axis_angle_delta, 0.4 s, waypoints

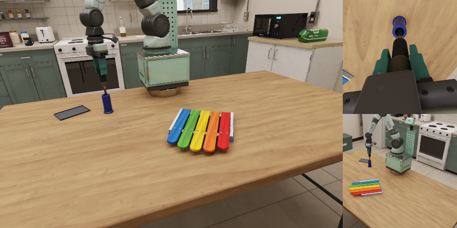R 161 -343 206, 0 0 -100, -89 -46 0, 34. Camera 1168 -337 431, -86 28 -43, 32 95 -4

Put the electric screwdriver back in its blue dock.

position: 0.1 0.0 -4.1; gripper: 2.4
